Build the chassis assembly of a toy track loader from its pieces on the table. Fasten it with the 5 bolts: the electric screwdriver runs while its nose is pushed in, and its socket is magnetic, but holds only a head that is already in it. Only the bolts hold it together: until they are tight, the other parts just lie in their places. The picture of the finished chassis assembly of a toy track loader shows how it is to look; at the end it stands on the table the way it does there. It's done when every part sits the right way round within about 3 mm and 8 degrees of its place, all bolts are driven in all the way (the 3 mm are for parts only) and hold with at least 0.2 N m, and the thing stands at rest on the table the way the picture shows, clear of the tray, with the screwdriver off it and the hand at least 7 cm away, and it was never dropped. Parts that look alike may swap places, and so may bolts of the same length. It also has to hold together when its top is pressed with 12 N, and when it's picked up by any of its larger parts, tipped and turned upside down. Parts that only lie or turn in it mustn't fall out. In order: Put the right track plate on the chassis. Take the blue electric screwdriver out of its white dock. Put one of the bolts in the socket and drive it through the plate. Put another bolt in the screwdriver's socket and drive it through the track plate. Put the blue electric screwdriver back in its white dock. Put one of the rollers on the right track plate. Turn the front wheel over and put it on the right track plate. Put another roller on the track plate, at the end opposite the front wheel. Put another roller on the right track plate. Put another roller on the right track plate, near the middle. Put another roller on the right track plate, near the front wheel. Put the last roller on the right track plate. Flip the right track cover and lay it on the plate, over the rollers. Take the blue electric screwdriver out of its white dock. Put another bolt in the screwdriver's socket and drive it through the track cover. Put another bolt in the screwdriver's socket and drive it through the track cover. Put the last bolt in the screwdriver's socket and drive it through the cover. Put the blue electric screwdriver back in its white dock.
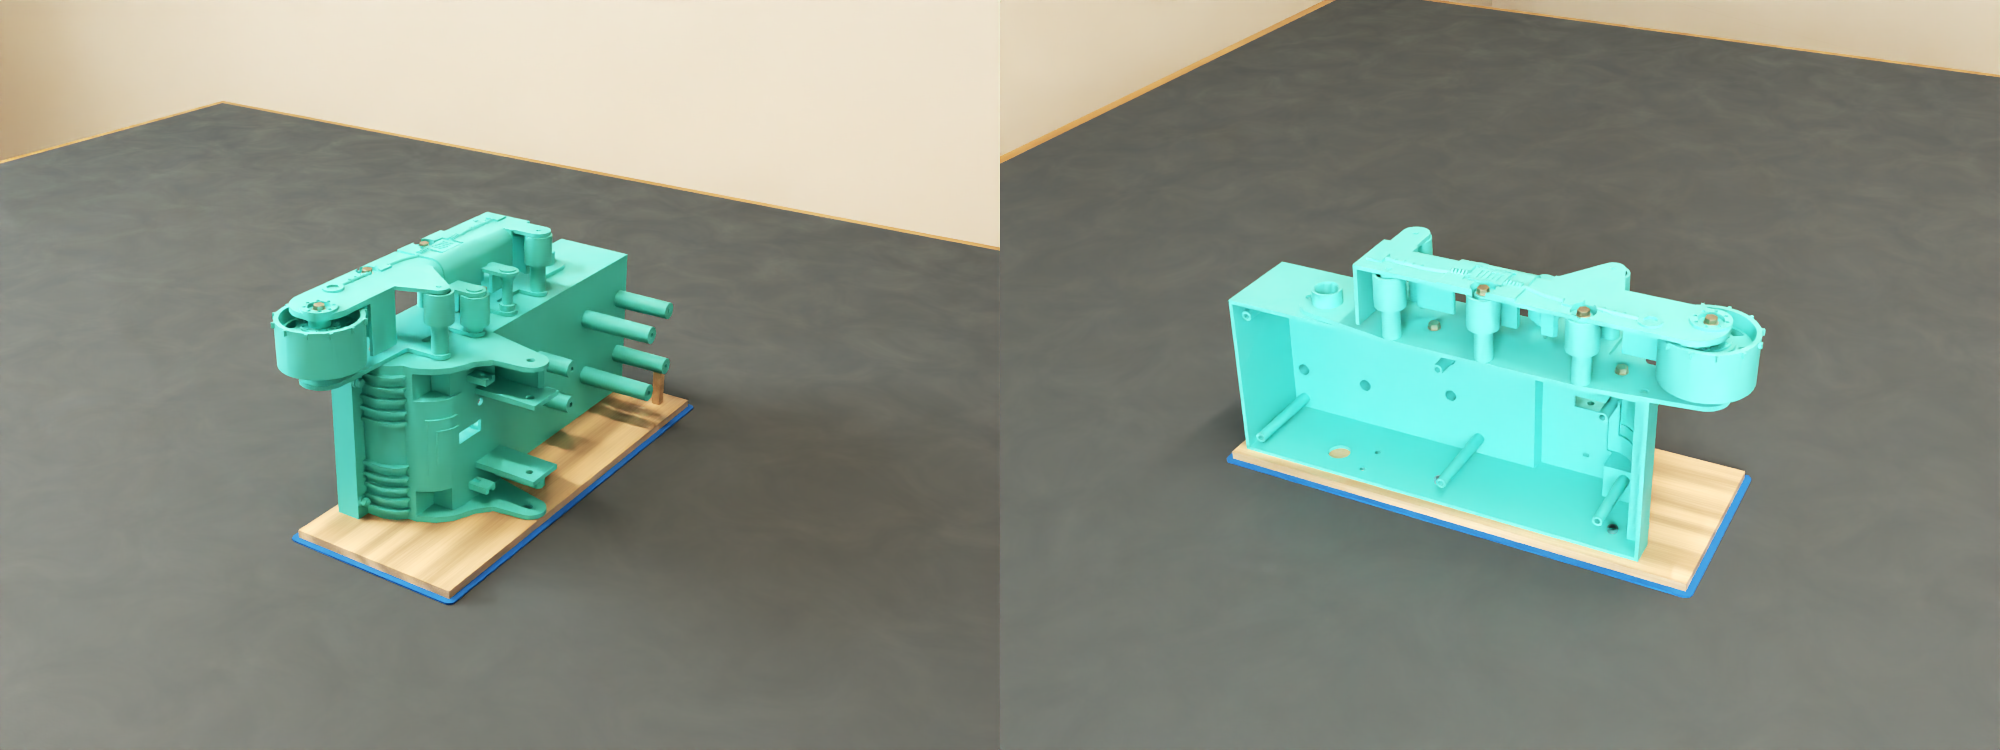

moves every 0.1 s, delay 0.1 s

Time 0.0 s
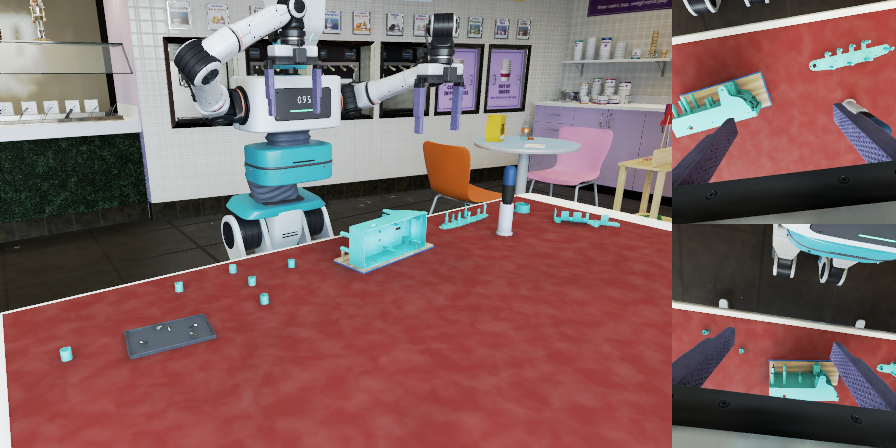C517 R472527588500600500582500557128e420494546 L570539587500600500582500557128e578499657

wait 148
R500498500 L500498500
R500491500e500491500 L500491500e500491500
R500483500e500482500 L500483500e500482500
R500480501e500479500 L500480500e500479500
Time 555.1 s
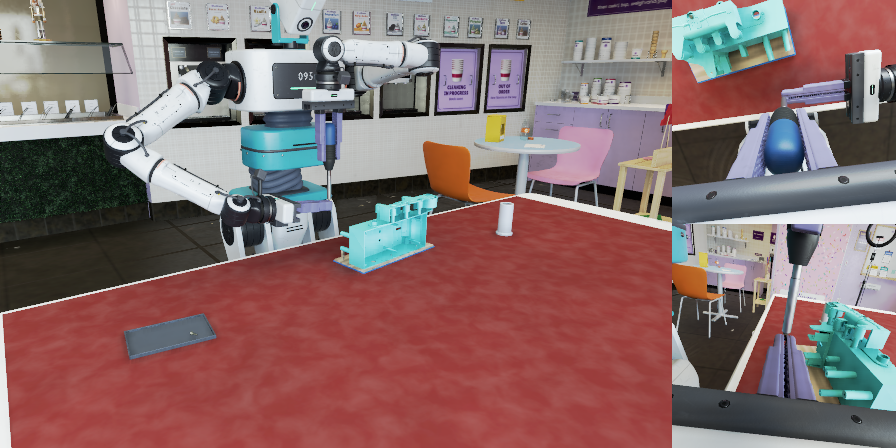C517 R496585563581511558558500419002e377540533 L495554563499600501418500443034e560491600

L500503500
L500504500
L500504500
L500504500
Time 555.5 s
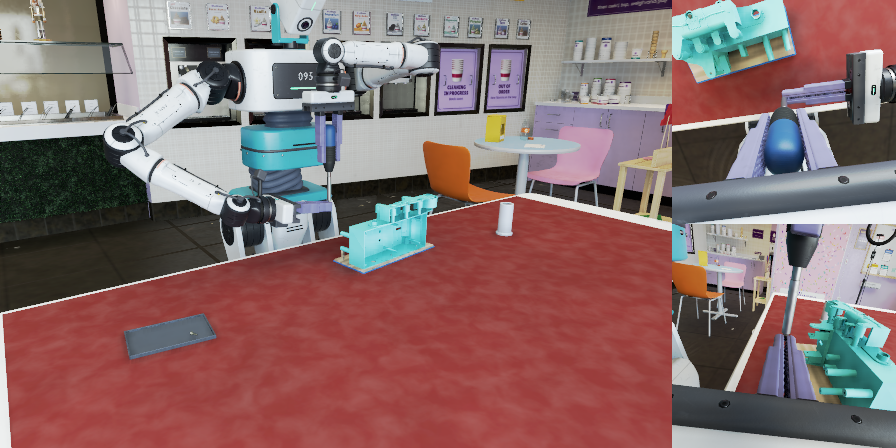C517 R496585563581512558558500418003e377540533 L495555563499600501418500443034e560491600

L500505500
L500506500
L500505500
hold
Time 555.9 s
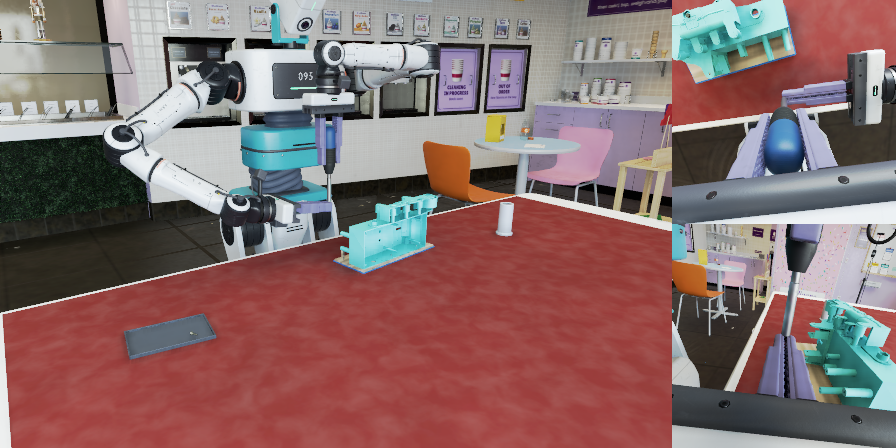C517 R496585563581512557558500418002e376540533 L495557563499600501418500443034e561492600

hold
L500501501
L500500501
L499499500
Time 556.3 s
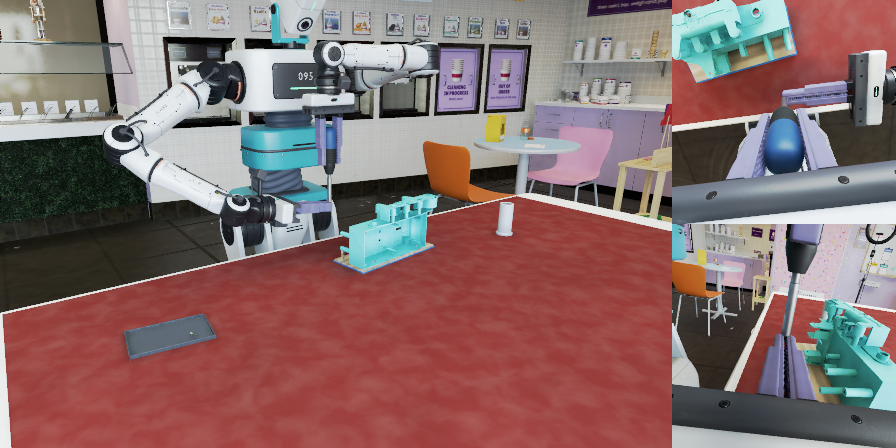C517 R496585563581512557557500418003e376540533 L495557563500600501418500442034e560492600

L499499500
R500498500 L500498500
L500499500
L500500500
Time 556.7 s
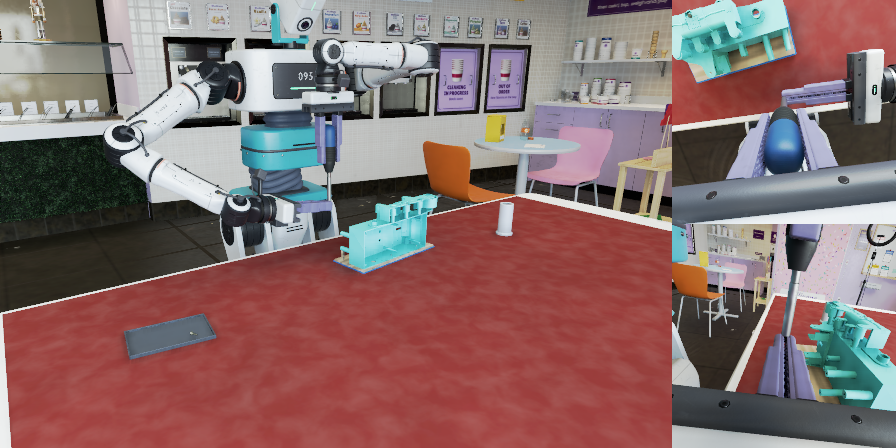C517 R496585563581511558558500419002e377540533 L495555563500600501418500443035e560491600

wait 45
R500500500500500500514
R500500500500500500510
hold
hold
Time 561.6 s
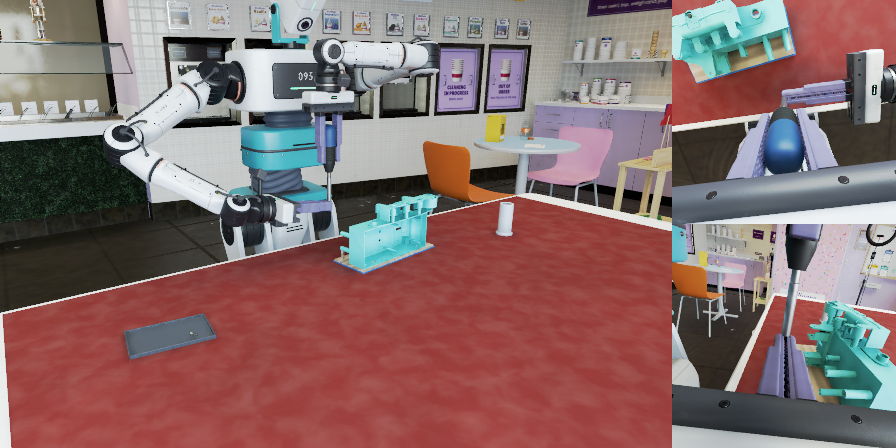C517 R496585563581511558558500419002e377540533 L495555563499600500418500443035e560492600

hold
hold
hold
R498500499 L500498500
R496499497
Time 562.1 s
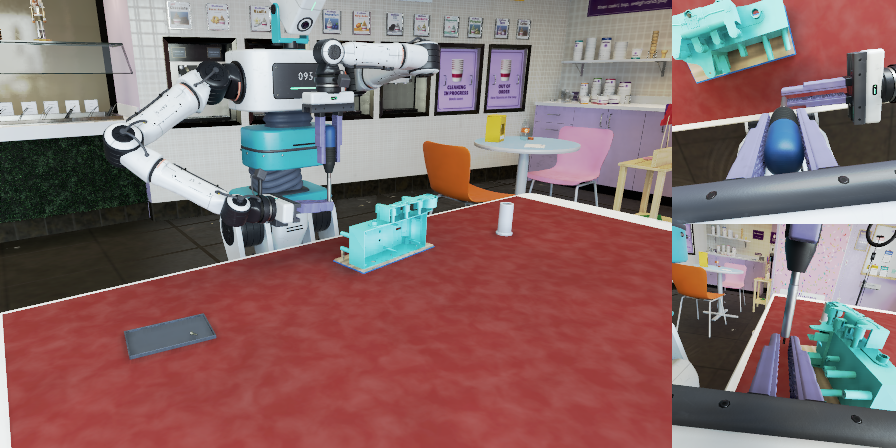C517 R496585563581511558558500419012e377540533 L495556563499600501418500443035e560492600

R495498494 L500497500
R495497490499500501500 L501496500
R499496484497500504500 L504495499
R504495478496500506500 L508493499
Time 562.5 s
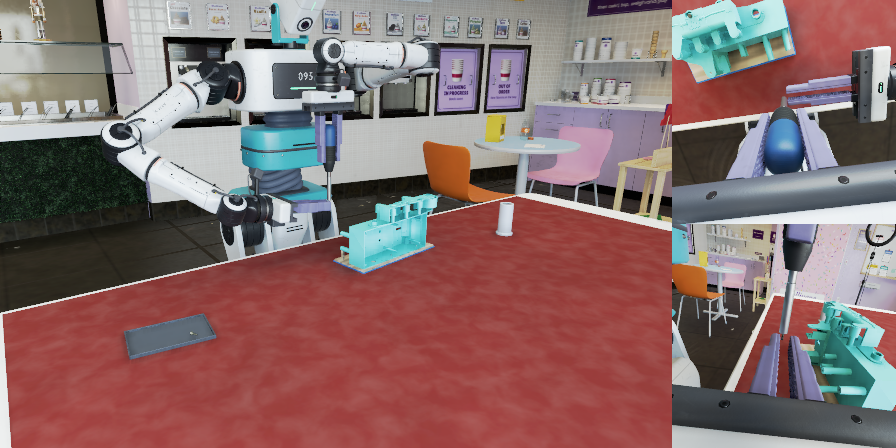C517 R494584560581512558558499419012e375538533 L495555563499600500418500443035e561491600

R514494471494500509500 L516492499
R523495466492500511500 L525492498
R531498464492501512500e530484478 L536492496
R534500463491501513497 L546492495
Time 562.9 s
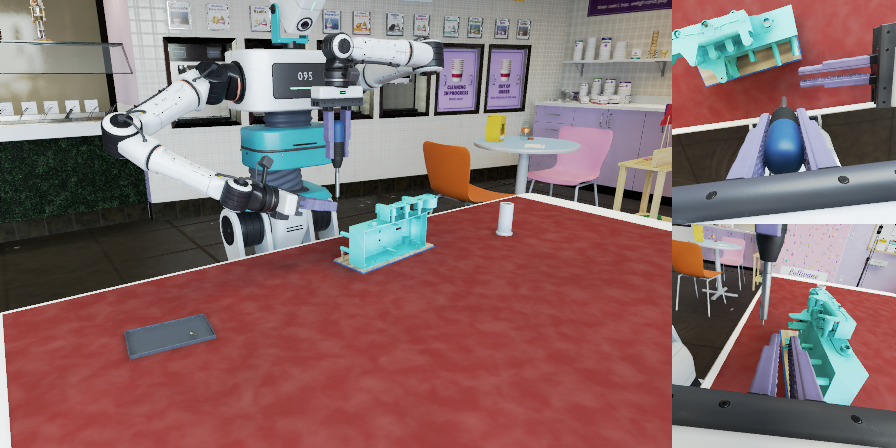C517 R500581548578527556558499419012e380533527 L502552562499600500418500443034e565491604

R533503466491501513500 L552493495
R528507471492501511500 L554493495
R521507479494501508500 L555494495
R515506486496501505500 L554495494
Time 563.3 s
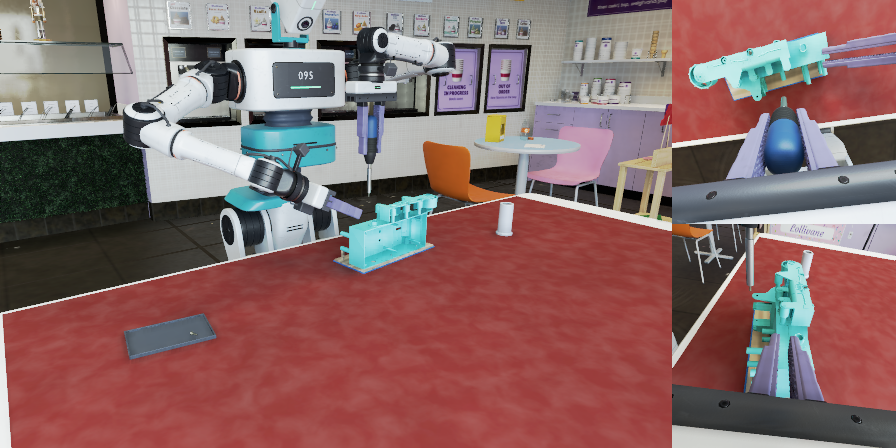C517 R513582535573546551558500418012e397527519 L522550560499600500418499443034e575491615

R509506493498500503497 L551496494
R504506498499500501500 L545498495
R502503500500501500497 L535500496
L526501497
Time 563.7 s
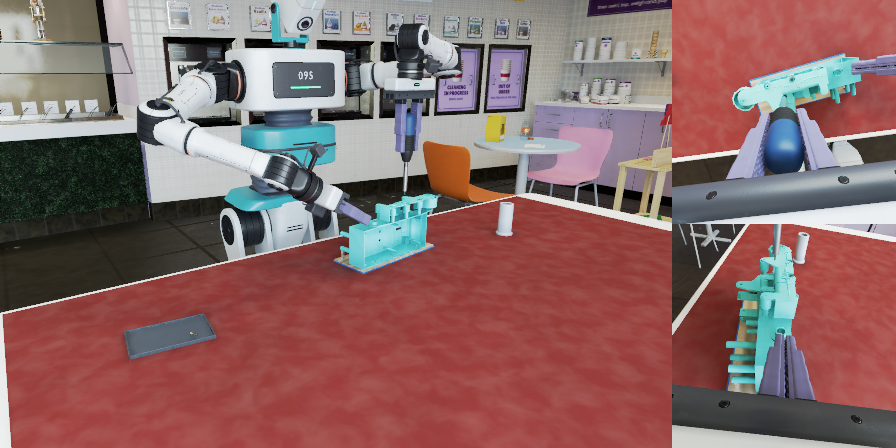C517 R519586529569553549558500418001e404526517 L547548558499600501418499443034e581493624

L515502499
L506503500
hold
hold
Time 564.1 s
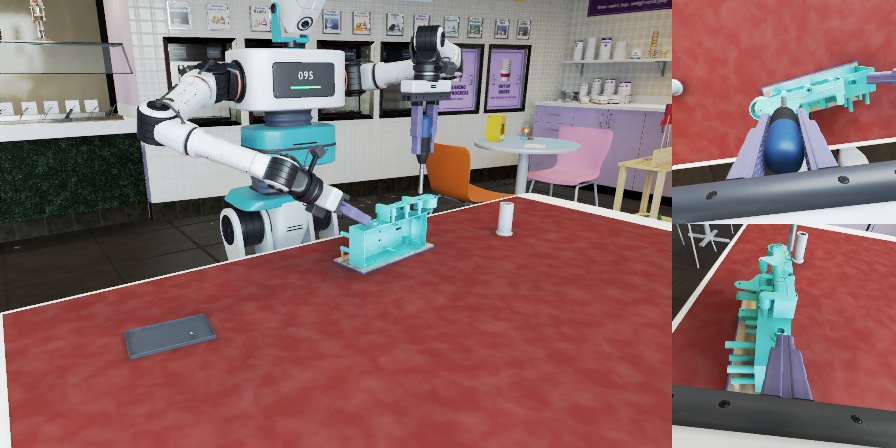C517 R519586530570553548557500418000e404526517 L555549557499600500418500443034e582494626

L500499500
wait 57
L499500500
L499502500
L499503500
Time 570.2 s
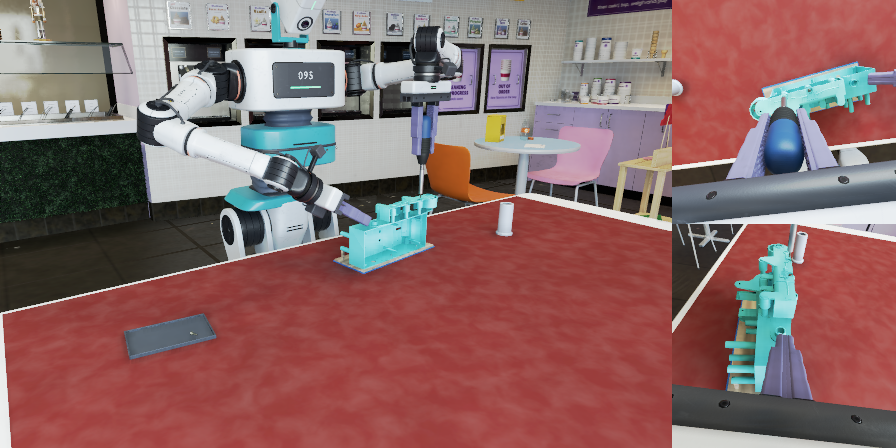C517 R519586529570553548557500418000e404526517 L555550557499600500418500443034e582494626

L499502500
L500501500
L500501500
L500501500
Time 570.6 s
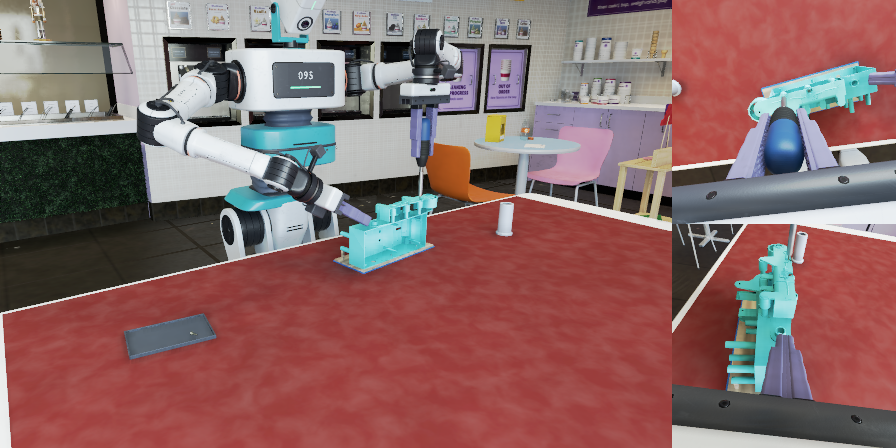C517 R519586529570553548557500418000e404526517 L555551557499600500418500443034e582495626

hold
L500500500
L500500500
L500501500
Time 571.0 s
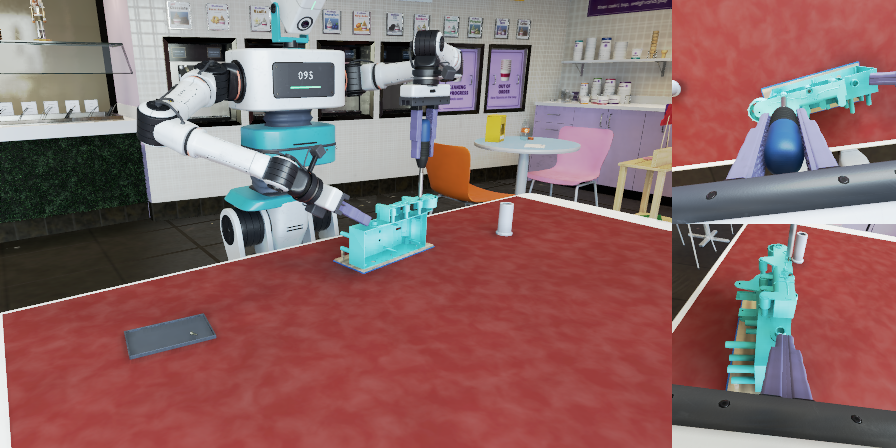C517 R519586530570553548557500418000e404526517 L555552557499600500418500443034e582495626

L500502500
hold
hold
hold
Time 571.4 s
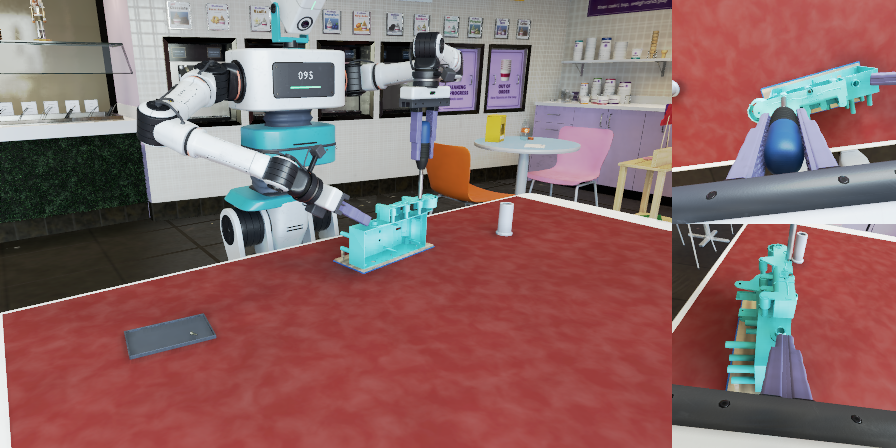C517 R519586529570553548557500418000e404526517 L555553557499600501418500443034e583496626

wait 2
R500502500 L500500500
R500505500 L500503500
R500507501 L500505500
R500507501 L500506500
R500507500 L500507500
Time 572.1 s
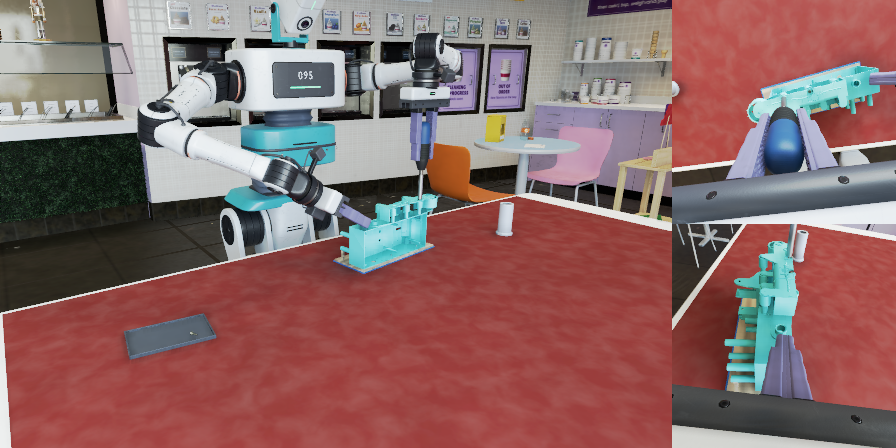C517 R519587530570553548557500418000e404527518 L554553557499600500418500443034e583496626

R499509500 L500507500
R499511500 L501507499
L501507499
R498512500 L501508499
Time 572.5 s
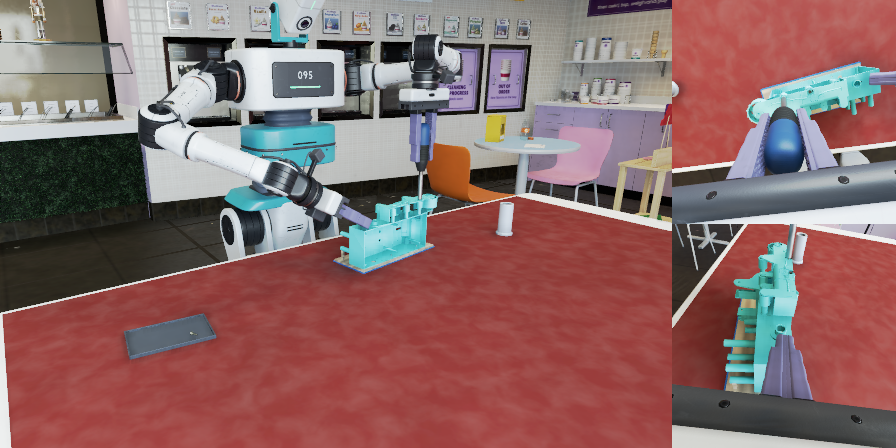C517 R519587530571552548557499418000e404528518 L554554557500600500418500443034e583496626

hold
R498513500 L500509499
hold
L501509499
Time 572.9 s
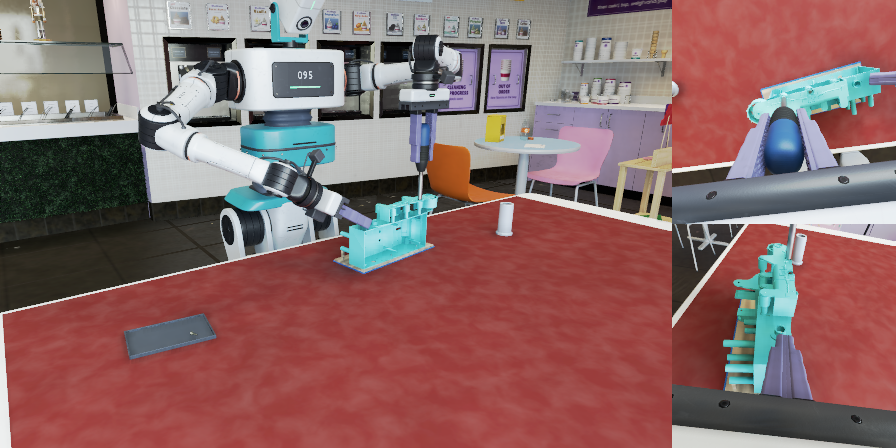C517 R519587530571551549557499418000e404529518 L554554557500600500418500443034e583497626

L501509499
hold
L501510499
hold
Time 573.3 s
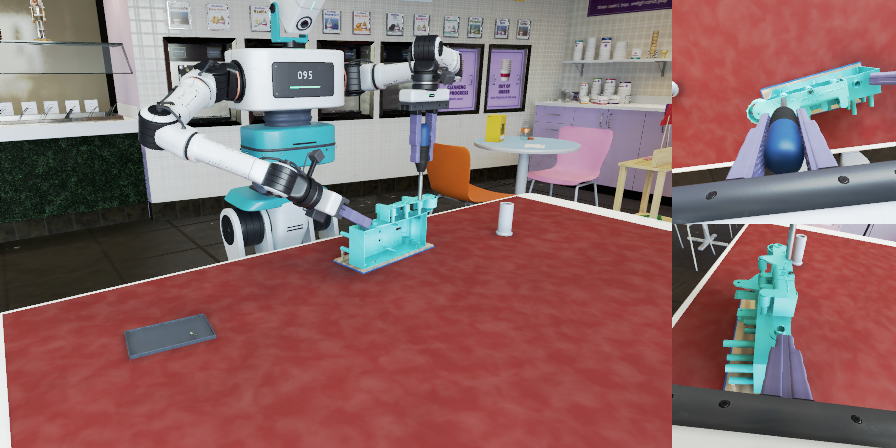C517 R519587530571551549557499418000e404529518 L554554557500600500418500443034e583497626

R498514500
hold
hold
hold
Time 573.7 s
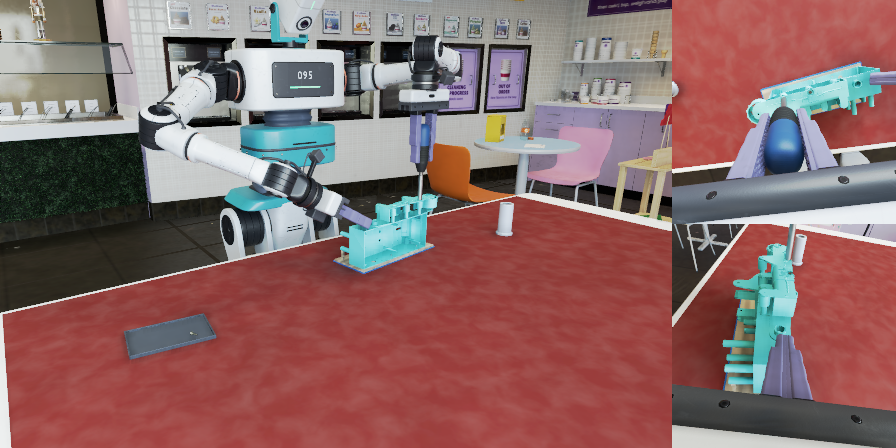C517 R520587530571551549557499418000e404529518 L554555557500600500418500443034e583497626

R497513500
hold
hold
L501509499
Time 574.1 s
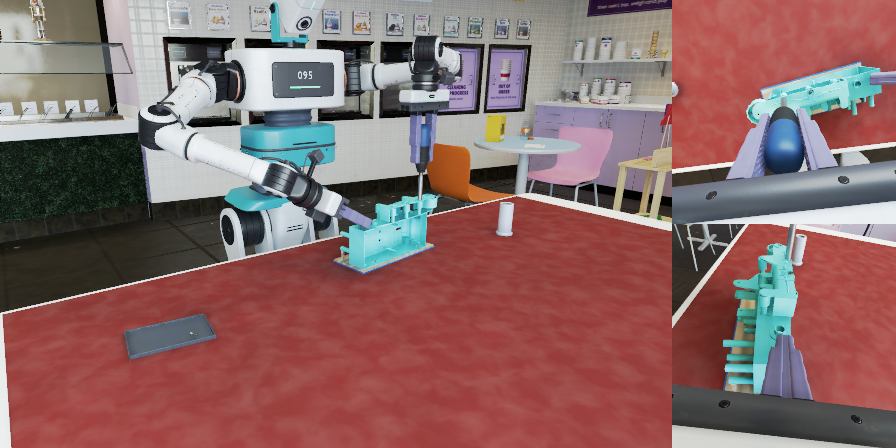C517 R519587530571551549557499418000e404529518 L554555557500600500418500443034e583497626

R498514500
L501509499
hold
L501509499
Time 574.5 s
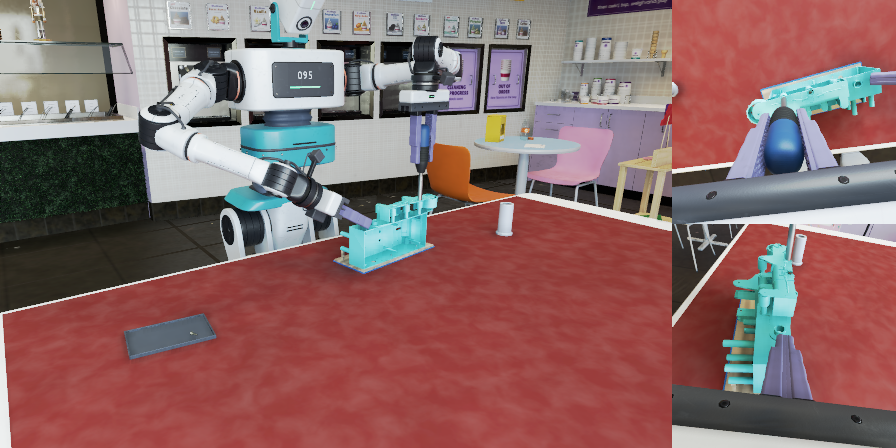C517 R520587530571551549557499418000e404529518 L554555557500600500418500443034e583497626

hold
L501510499
hold
hold
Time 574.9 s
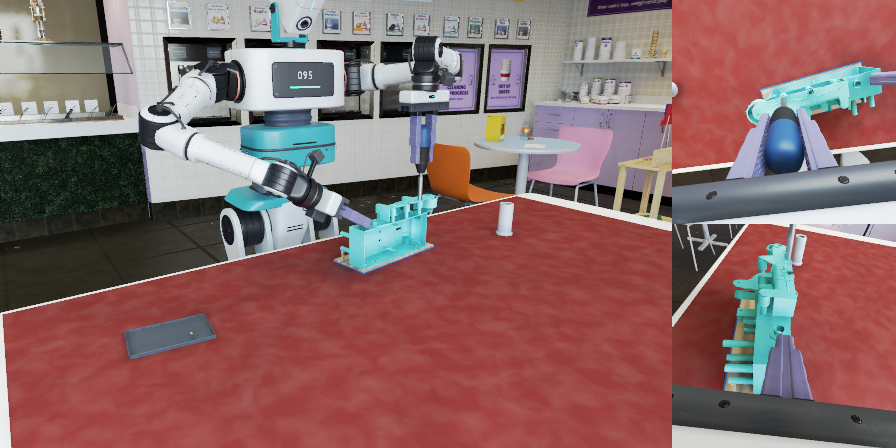C517 R520587530571551549557499418000e404529518 L554555557500600500418500443034e583497626

L501509499
hold
hold
Re495546519 Le501526498
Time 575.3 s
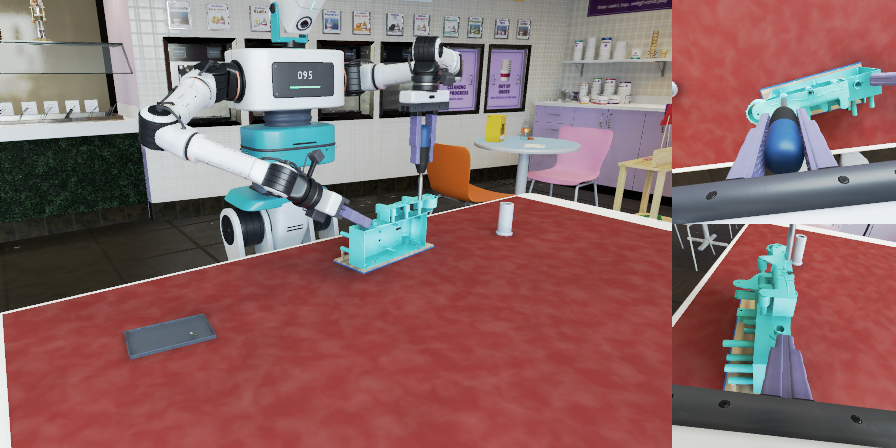C517 R520587530571551549557499418000e404529518 L554555557500600500418500442034e583497626

hold
L501508499
R497514499499500503500
L501505499
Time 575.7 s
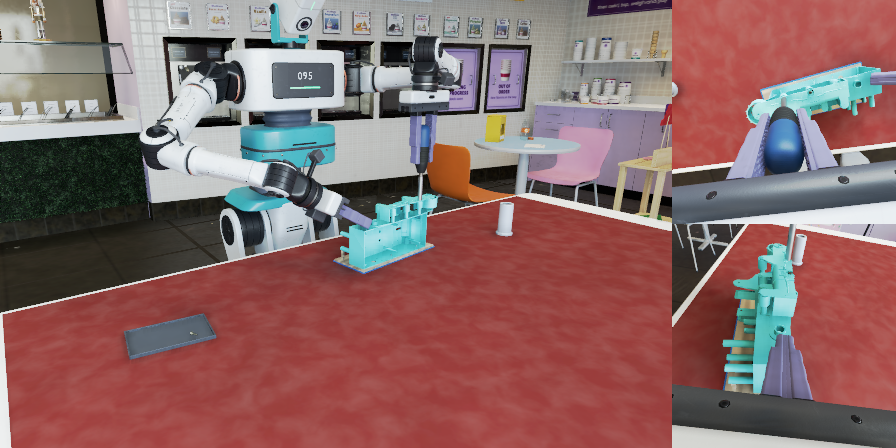C517 R519587529571551549557499418000e403540523 L554555557500600500418500443034e583503625

L501503499
R498513500 L501500499
R498512500 L501498499
R498509500 L501496500
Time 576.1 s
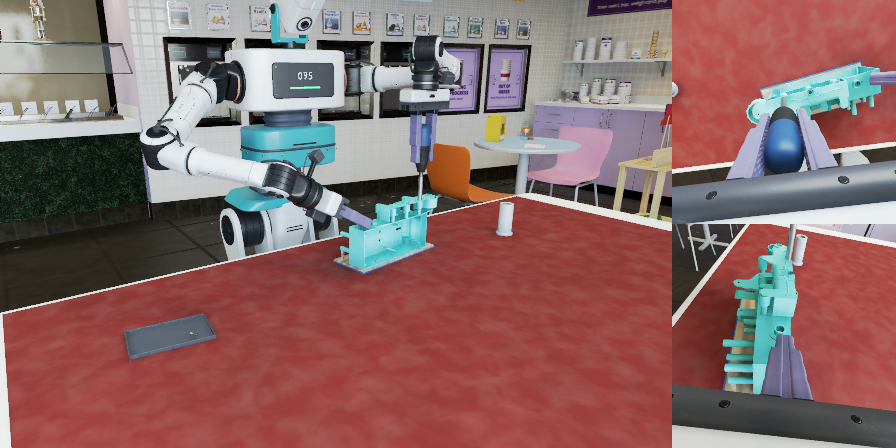C517 R520587529571551549557499418000e403540523 L554554557499600500418500443034e583502625

R498506501 L501494500
R498503501 L500491500
R498501500 L500491500
R498500499 L499496500
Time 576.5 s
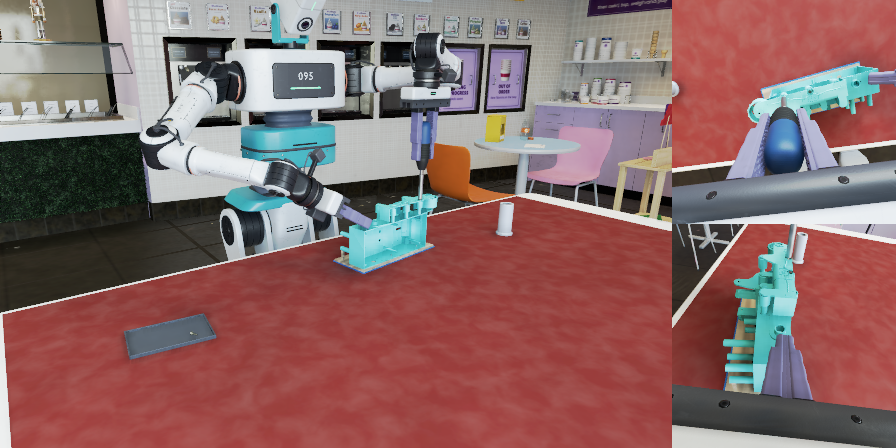C517 R519587529570552549557499418000e402539522 L555553557499600500418499443034e583501625

R499499500 L500498500
hold
R500499500 L499499500
hold
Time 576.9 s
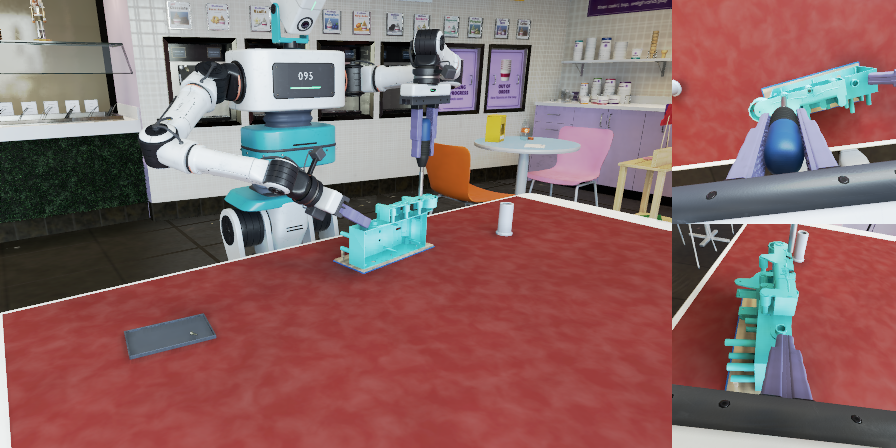C517 R519587530570553549557500418000e402539522 L555551557499600500418500443034e583501625

hold
hold
hold
hold
hold
hold
hold
hold
hold
hold
hold
hold
hold
hold
hold
hold
hold
hold
hold
hold
L500499500
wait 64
R500498500 L500497500
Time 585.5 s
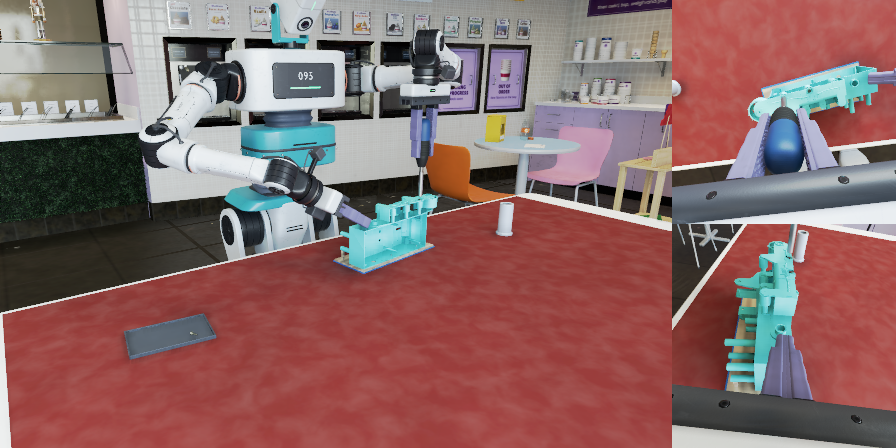C517 R519587529569553548557500418000e402539522 L555551557499600500418500443034e582501625

R500496500 L500496500e500492501
R498493499501501501500 L500494500
R496491496503503504500 L500493500e499490501
R492490493506506507500 L500493500
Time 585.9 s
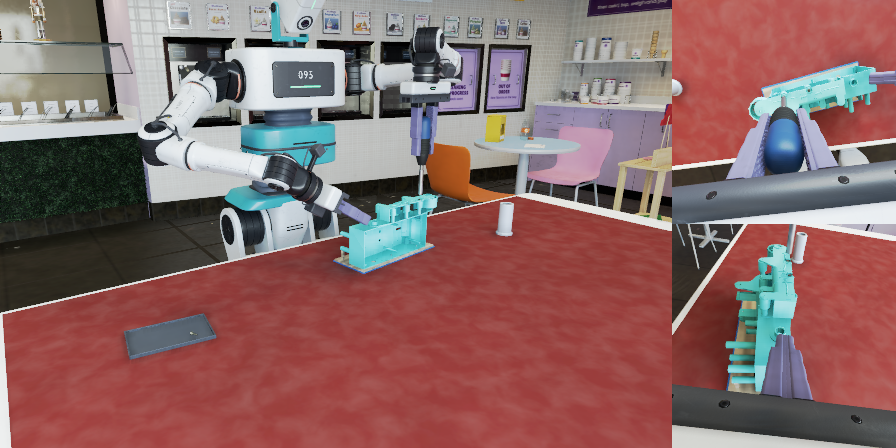C517 R518585529569554548556502417000e402537522 L555550557499600500418500443034e582498625

R488490489508509511500 L500493500
R484490484511513514500 L499494500
R481492480514516517500
R477493478515518519500 L500498499
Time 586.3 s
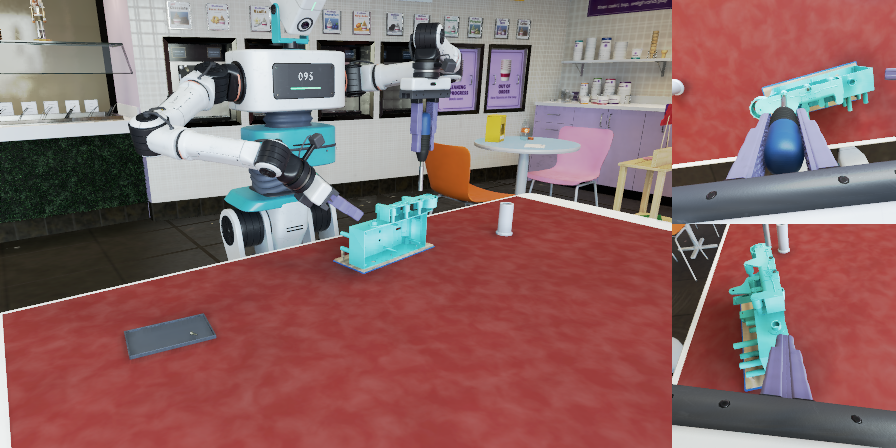C517 R513581523567560545540523411000e399532520 L555548557499600500418500443034e582496625

R477493477516519520514
R477495477516520520510
R477495475515521520500
R476495474514522519500
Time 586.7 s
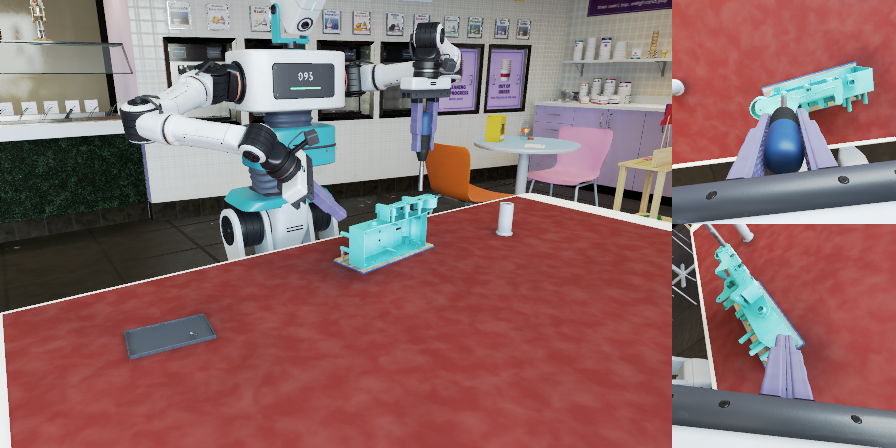C517 R502578512560569541501551414010e395525519 L555547557499600500418500443034e582496625

R476496474513523519500
R476498474513523519500
R476500475512524518500
R476501476512525518500e499486499
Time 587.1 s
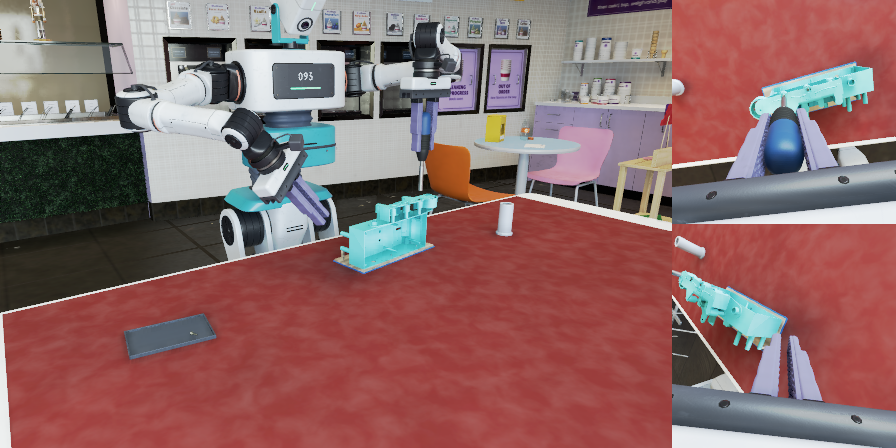C517 R492576501552577536457561433010e394519518 L555547557499600500418500443034e582496625

R475502476511525517500
R476502476510525516500
R475502475510526517500
R475501475509527516500
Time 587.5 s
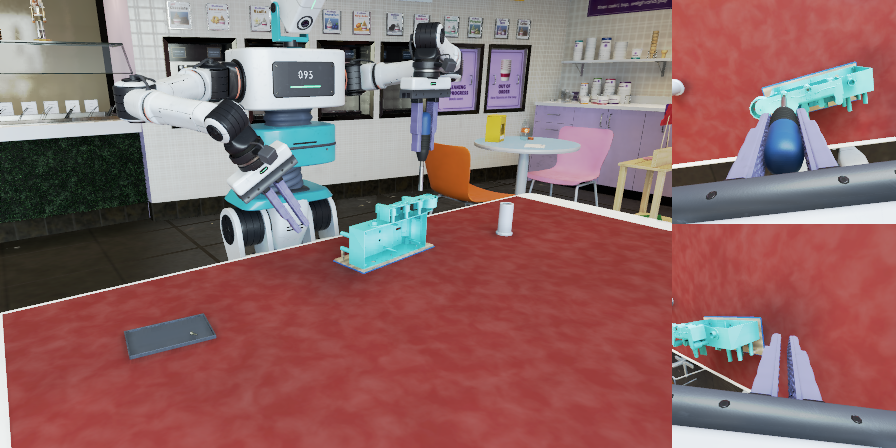C517 R481577490544584531422553467010e394514517 L555547557499600500418500443034e582496625

R476501476508528515500
R475502475507528515500
R476503475507528515500
R477507476506528514500
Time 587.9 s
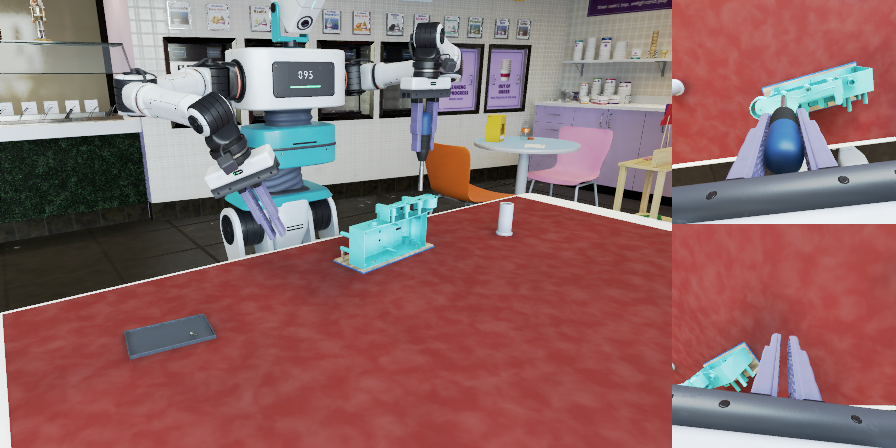C517 R470578478536590524407534511010e394511517 L555547557499600500418500443034e582496625

R478510476505529514500
R477514477504530513500
R479517478503530512500
R480520480503530512500
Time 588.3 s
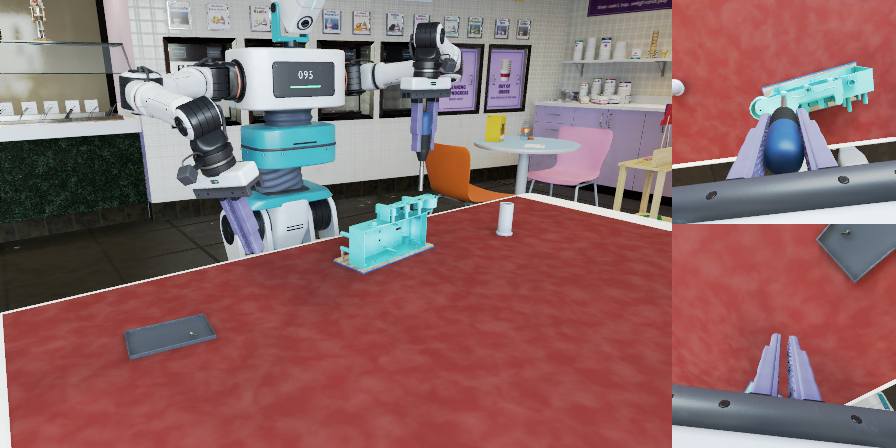C517 R460583468526595517417513554010e397510516 L555547557499600500418500443034e582496625

R481522481503530511500
R481523482501530511500
R481523482500531511500
R480523482499531510500
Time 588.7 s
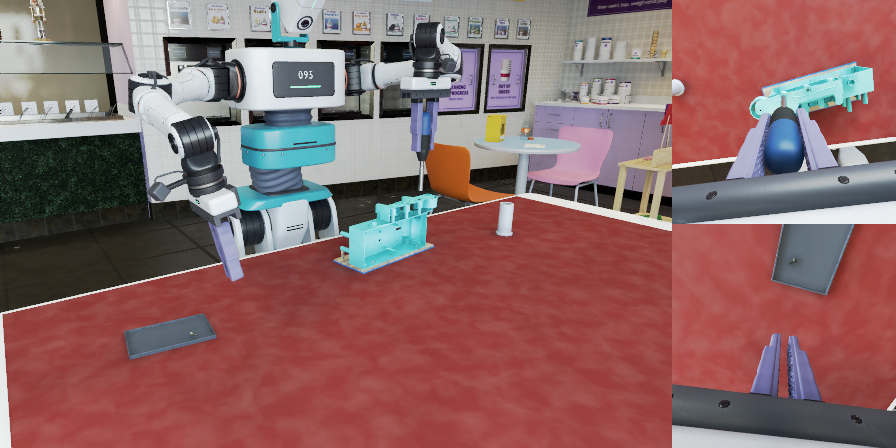C517 R452593459516598511449499586010e402512515 L555547557499600500418500443034e582496625

R480523482499531509500
R481523482498530508500
R483520482498528507500
R485517485498524506500
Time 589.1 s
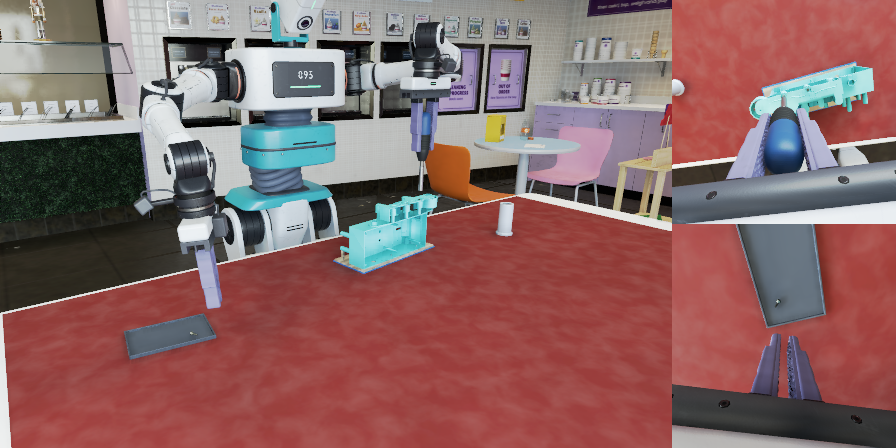C517 R443603451507600504494497600010e408516515 L555547557499600500418500443034e582496625

R489513488497518505500
R493509492498512504500
R497505495499508502500
R499502498
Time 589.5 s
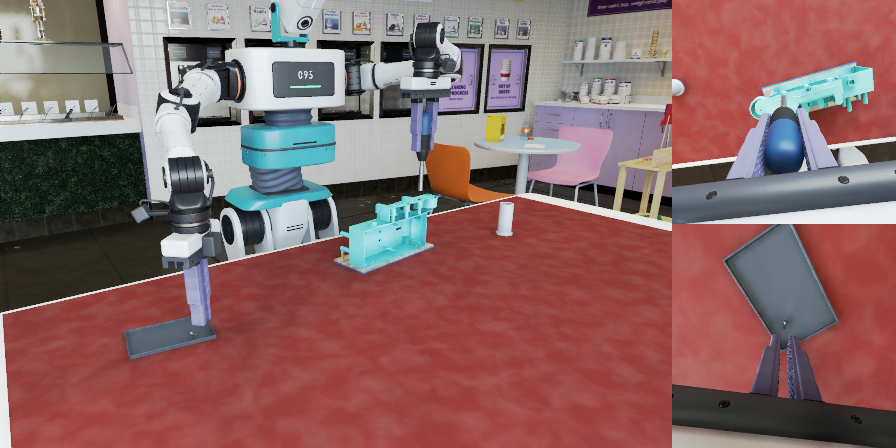C517 R439608447501600500520499598010e416520515 L555547557499600500418500443034e582496625

R499500499
hold
hold
hold
hold
